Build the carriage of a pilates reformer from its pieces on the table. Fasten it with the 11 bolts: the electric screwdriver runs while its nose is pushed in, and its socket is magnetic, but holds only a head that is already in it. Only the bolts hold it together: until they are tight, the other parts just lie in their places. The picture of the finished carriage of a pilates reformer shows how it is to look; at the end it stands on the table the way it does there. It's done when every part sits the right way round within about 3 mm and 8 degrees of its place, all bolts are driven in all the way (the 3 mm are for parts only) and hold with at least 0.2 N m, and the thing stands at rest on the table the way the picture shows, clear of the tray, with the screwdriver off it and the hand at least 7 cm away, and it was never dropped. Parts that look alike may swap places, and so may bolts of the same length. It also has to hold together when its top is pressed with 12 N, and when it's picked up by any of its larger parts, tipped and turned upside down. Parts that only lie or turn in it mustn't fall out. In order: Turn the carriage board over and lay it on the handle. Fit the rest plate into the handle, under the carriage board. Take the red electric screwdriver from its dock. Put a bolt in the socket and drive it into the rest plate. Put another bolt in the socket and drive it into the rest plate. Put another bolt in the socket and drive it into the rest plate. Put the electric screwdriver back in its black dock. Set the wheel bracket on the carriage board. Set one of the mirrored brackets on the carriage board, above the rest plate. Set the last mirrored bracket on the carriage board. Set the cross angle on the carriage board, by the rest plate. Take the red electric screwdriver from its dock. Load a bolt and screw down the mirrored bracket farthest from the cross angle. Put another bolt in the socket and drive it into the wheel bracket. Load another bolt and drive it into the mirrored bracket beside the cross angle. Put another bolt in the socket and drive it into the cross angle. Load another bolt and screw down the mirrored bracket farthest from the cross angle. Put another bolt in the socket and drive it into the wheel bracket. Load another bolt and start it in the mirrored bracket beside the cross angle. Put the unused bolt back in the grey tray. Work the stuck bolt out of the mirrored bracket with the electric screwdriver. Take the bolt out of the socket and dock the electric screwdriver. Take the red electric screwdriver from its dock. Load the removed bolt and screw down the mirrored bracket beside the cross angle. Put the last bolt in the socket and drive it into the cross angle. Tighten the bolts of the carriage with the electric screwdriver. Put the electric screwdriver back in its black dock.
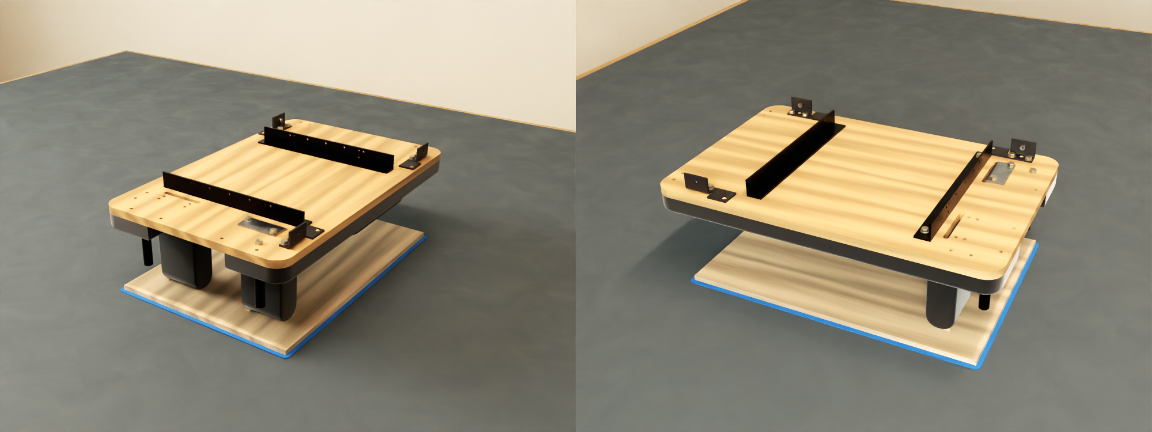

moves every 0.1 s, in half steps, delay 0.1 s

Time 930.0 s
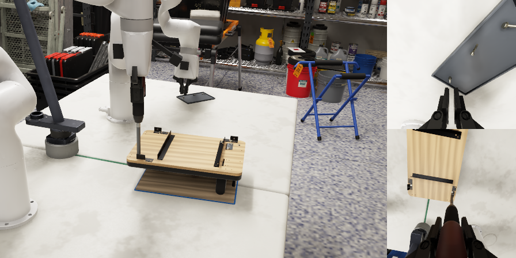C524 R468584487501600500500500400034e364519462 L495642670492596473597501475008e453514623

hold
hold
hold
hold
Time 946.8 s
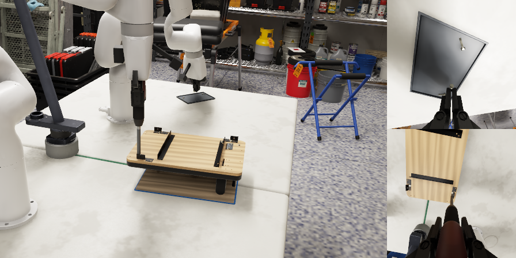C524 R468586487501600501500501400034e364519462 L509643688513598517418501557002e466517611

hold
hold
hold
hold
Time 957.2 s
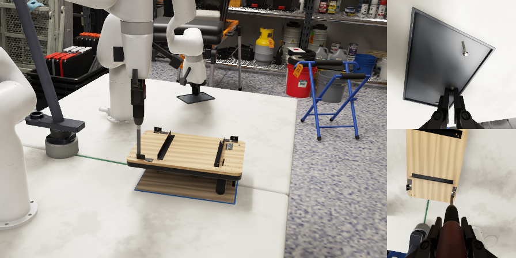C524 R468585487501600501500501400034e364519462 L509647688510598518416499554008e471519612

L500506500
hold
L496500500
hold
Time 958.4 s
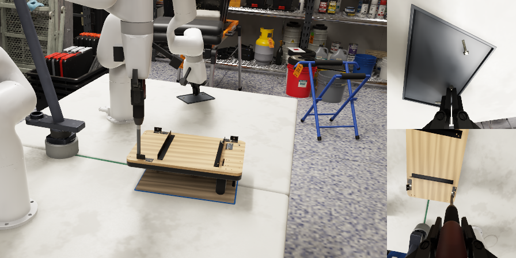C524 R468585487501600500500500400034e364519462 L509647688511598518416499554002e471519612

L501476503
L502476501
L500480500e487494486
L499490497
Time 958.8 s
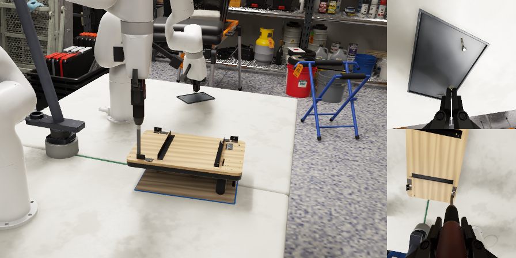C524 R468585487501600500500500400034e364519462 L509643688511598518416499554002e467517610

hold
hold
hold
hold
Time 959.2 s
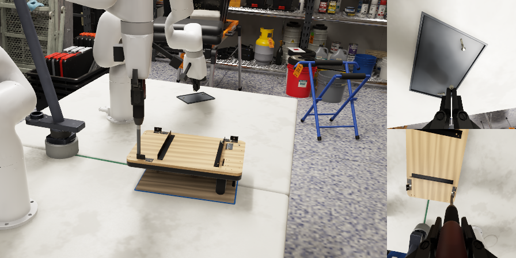C524 R468585487501600500500500400034e364519462 L509642688511598518416499554002e467517609

hold
hold
hold
hold
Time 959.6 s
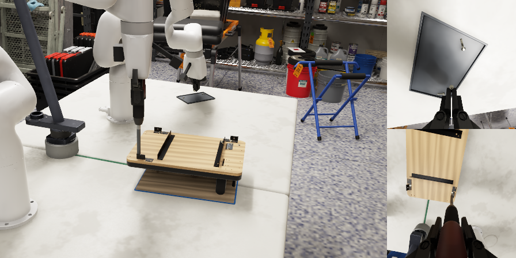C524 R468585487501600500500500400034e364519462 L509642688511598518416499554002e467517609

hold
hold
hold
hold
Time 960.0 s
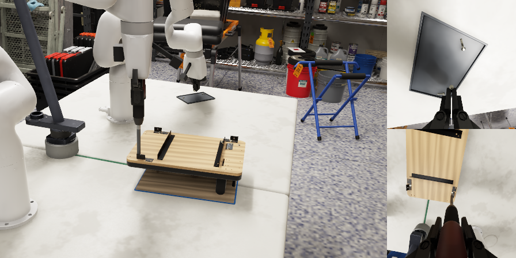C524 R468585487501600500500500400034e364519462 L509642688511598518416499554002e467517609

hold
hold
hold
hold
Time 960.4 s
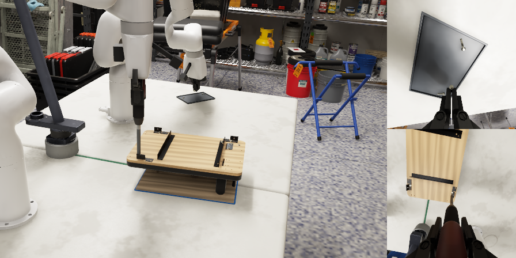C524 R468585487501600500500500400034e364519462 L509642688511598518416499554002e467517609

hold
hold
hold
hold
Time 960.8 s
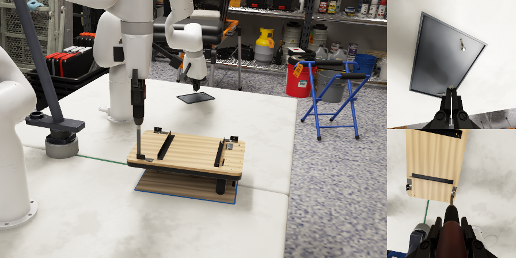C524 R468585487501600500500500400034e364519462 L509642688511598518416499554002e467517609

hold
hold
hold
hold
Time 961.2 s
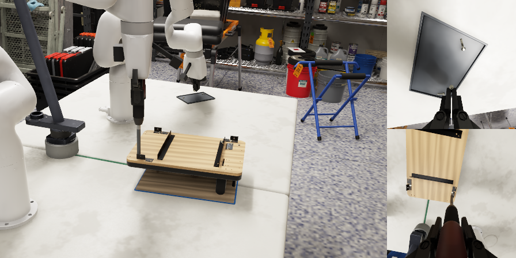C524 R468585487501600500500500400034e364519462 L509642688511598518416499554002e467517609

hold
hold
hold
hold
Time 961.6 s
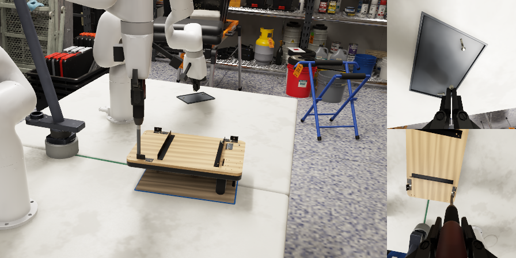C524 R468585487501600500500500400034e364519462 L509642688511598518416499554002e467517609

hold
hold
hold
hold
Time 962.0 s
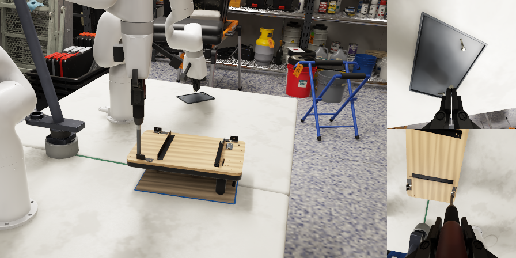C524 R468585487501600500500500400034e364519462 L509642688511598518416499554002e467517609

hold
hold
hold
hold
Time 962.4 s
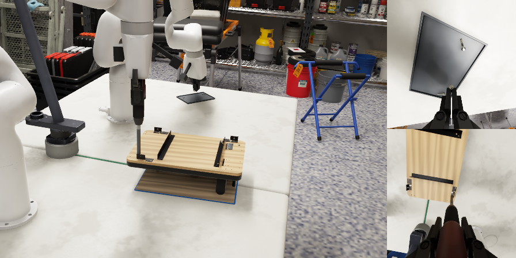C524 R468585487501600500500500400034e364519462 L509642688511598518416499554002e467517609

hold
hold
hold
hold
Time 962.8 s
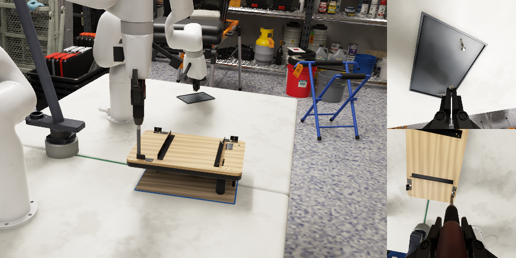C524 R468585487501600500500500400034e364519462 L509642688511598518416499554002e467517609

hold
hold
hold
hold
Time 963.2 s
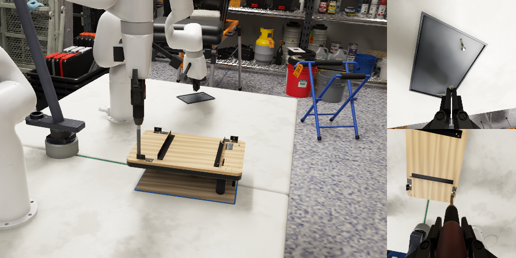C524 R468585487501600500500500400034e364519462 L509642688511598518416499554002e467517609

hold
hold
hold
hold
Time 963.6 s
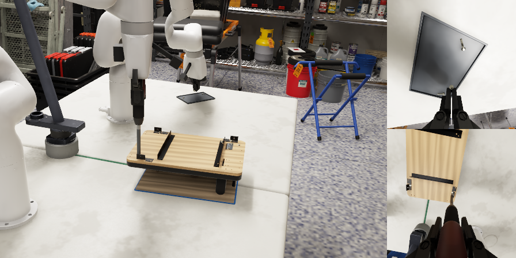C524 R468585487501600500500500400034e364519462 L509642688511598518416499554002e467517609

hold
hold
hold
hold
